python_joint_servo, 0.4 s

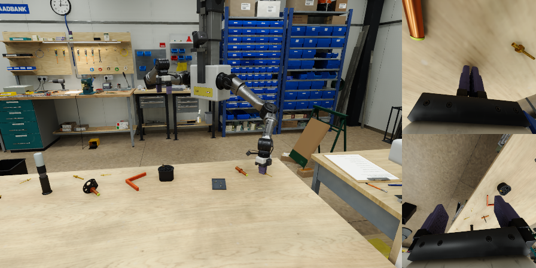R joints 88 5 -64 83 85 -115 76, 516 40 470, 0 0 -100, 0 100 0, 94. L joints -9 62 -3 67 68 -69 65, 313 695 24, 0 0 -100, -100 9 0, 4. Torso joints 409. Base. Camera 1495 1293 689, -69 -65 -32, -68 73 -1
right.servo_j([1.536, 0.090, -1.122, 1.451, 1.476, -2.008, 1.332])
right.gripper.move(0.094)
left.servo_j([-0.154, 1.084, -0.054, 1.168, 1.191, -1.197, 1.129])
left.gripper.move(0.004)
torso.move(0.409)
base.move(0.000, 0.000, 0.000)

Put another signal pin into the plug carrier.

right.servo_j([1.538, 0.090, -1.121, 1.450, 1.477, -2.009, 1.331])
left.servo_j([-0.132, 1.131, -0.014, 1.266, 1.312, -1.332, 1.306])
left.gripper.move(0.000)
torso.move(0.408)
